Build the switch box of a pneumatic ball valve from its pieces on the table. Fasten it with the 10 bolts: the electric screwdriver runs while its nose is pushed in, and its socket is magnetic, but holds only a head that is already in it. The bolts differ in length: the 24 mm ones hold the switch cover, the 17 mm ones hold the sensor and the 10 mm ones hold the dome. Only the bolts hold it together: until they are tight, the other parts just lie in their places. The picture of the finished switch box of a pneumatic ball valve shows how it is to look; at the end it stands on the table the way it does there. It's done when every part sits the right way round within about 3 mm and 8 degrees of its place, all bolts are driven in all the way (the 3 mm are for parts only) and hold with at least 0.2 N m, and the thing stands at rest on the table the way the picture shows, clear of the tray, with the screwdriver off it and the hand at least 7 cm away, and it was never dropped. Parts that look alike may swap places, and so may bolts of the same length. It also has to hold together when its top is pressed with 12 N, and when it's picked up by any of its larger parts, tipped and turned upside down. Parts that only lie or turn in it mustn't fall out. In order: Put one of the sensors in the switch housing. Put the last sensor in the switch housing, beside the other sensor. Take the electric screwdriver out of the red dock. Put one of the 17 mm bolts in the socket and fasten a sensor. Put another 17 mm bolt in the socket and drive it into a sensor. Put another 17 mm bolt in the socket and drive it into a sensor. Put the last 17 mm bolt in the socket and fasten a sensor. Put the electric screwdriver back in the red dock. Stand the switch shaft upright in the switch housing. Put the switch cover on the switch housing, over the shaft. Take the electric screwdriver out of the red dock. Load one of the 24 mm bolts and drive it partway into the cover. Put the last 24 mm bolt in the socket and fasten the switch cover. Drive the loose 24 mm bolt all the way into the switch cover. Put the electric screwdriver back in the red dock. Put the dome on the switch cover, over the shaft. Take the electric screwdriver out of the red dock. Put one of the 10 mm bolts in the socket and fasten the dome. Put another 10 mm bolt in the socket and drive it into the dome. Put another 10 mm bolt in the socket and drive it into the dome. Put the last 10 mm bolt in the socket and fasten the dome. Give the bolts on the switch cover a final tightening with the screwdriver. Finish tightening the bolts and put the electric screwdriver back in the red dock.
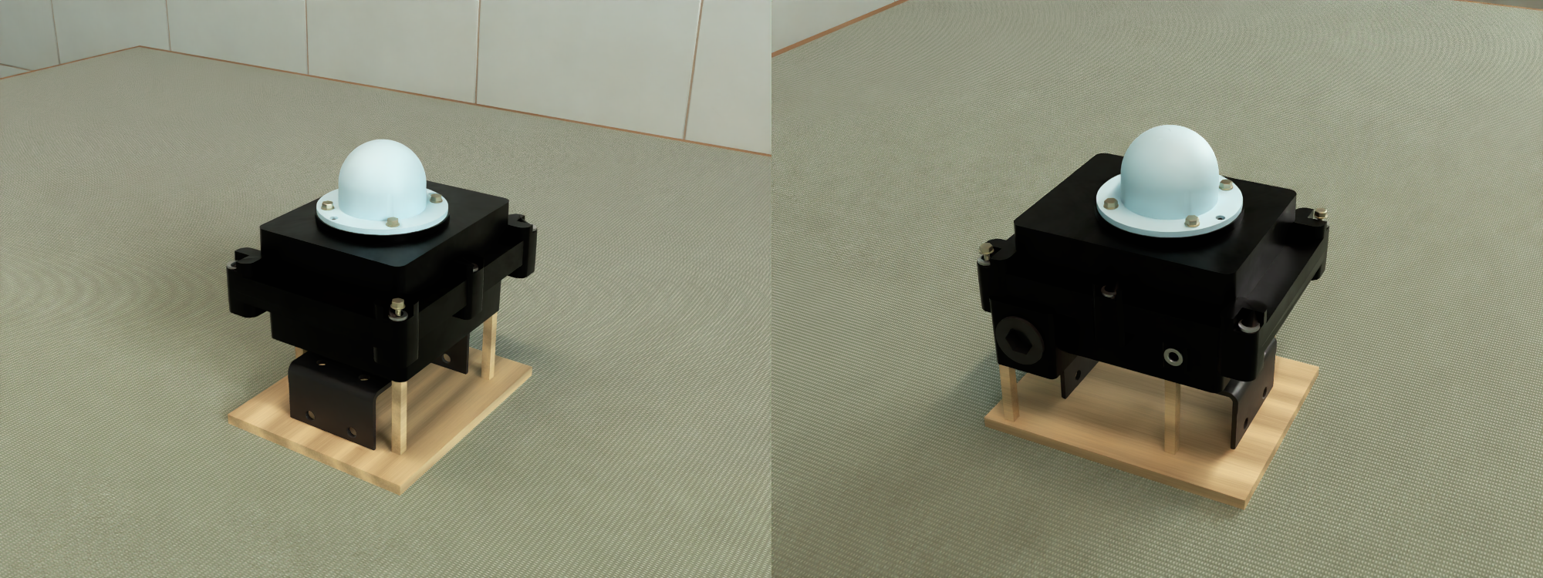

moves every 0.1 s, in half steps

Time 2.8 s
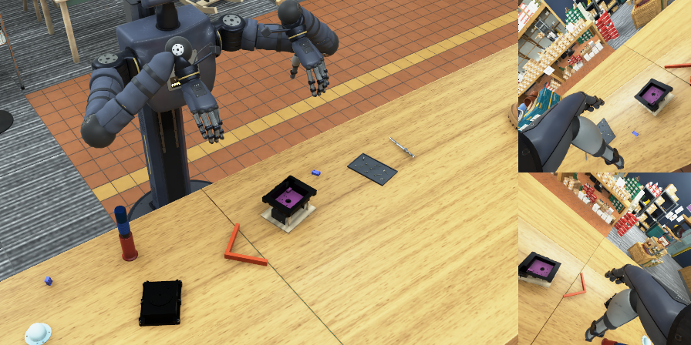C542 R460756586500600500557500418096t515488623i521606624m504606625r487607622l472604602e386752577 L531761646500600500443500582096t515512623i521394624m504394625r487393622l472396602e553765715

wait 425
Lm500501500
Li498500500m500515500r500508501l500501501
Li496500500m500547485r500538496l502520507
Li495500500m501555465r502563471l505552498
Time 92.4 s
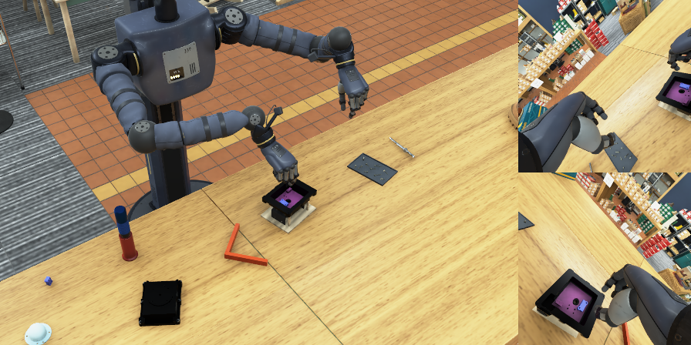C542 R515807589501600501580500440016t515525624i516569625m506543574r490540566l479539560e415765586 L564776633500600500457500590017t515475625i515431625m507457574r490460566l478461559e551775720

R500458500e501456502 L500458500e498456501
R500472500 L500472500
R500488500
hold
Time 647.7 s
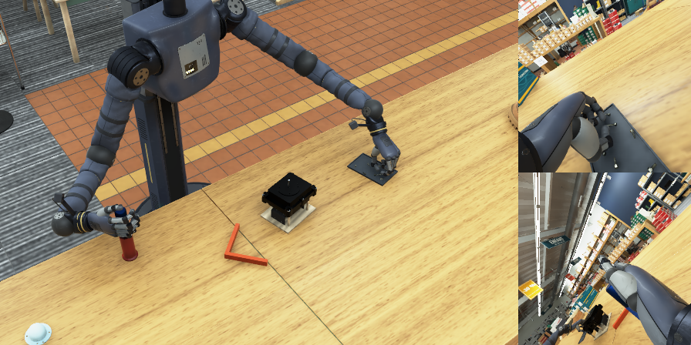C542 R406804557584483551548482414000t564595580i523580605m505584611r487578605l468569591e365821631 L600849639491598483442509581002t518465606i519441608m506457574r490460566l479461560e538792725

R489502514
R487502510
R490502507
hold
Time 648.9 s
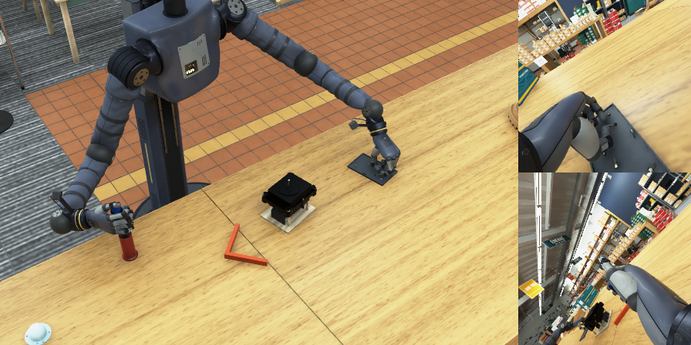C542 R404804559584483551549482414000t564595580i523561592m505560593r488556588l469568591e364821633 L600849639491598483442509581002t518465606i519441608m506457574r490460567l479461560e538792725

Ri500503503m500493489r500501502
Ri500498498m500499499r501499499l501495496
Rt499501499m500499498
R495502498t497502499i500497497m500498497l501495496
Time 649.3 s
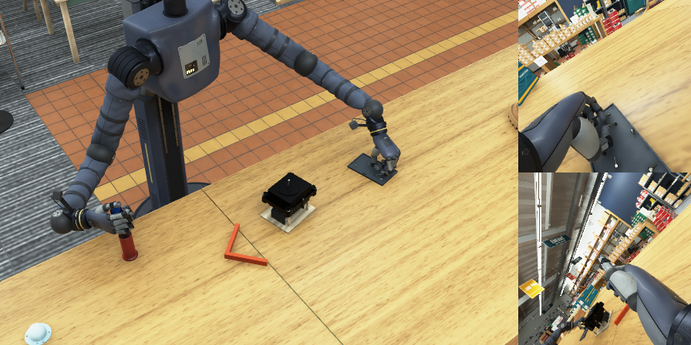C542 R404804559584483552549482415000t564596580i522562593m505557589r488555588l469564588e364821633 L600849639491598483442509581002t518465606i519441608m506457574r490460566l479461560e538792725

Rt495502499i500496496m500498496r500498497l500496498
Rt495502499i500496495m500497496r500497496l500496497
Rt495502499m500498496l500496497
Rt496502499i500497496m500498496r500498497
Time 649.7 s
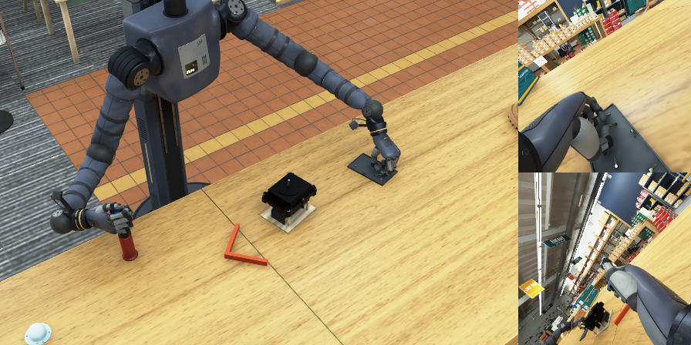C542 R404804559584483552549482415000t558598579i522558589m505555587r488553585l469559584e364821633 L600849639491598483442509581002t518465606i519441608m506457574r490460567l479461560e538792725

Rt496502499m500498496r500498497
Ri500497496m500498496r500498497l500498499
R497494499501502502500m500498496r500498497
R499482498502502504500m500498496r500498497
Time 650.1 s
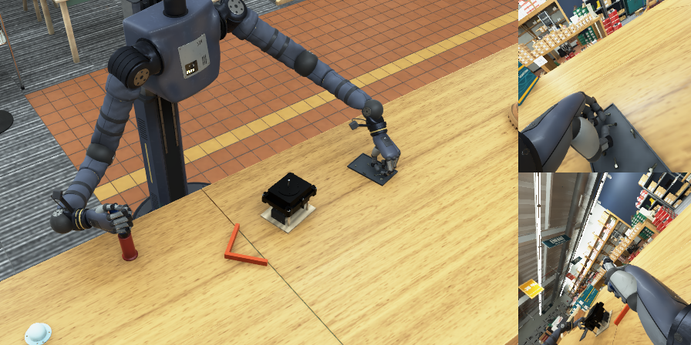C542 R404804559584483551549483414000t555600578i523556586m505553585r488551584l469557583e364821633 L600849639491598483442509581002t518465606i519441608m506457574r490460566l479461560e538792725

R502468499503502505500t503499501i500498496m500498496r500498497l501499499
R504460498502502508500t506498501i500498496m500498496r500498497l501499499e478492501
R511452499502502510500t508496502i500498496m500498496r500498497
R515446499502500510500t506497501i500498496m500498496r500498497l500498499
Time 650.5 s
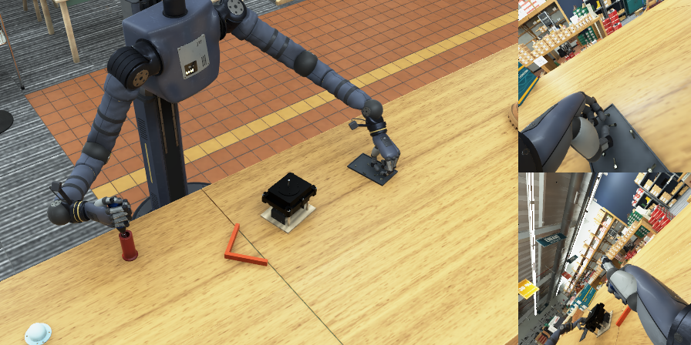C542 R405796559586486550549487414000t561598579i522553585m505551583r488549582l470556582e361820634 L600849638491598483442509581002t518465606i519441608m506457574r490460567l479461560e538792725

R513438498502500508500i500498496m500498496r500498497
R506434499i500498496m500498496r500498497l500498499 L500500500
R501440502i500498496m500499496r500499497l500499499
R499452503i500498496m500499495r500499496l500499499
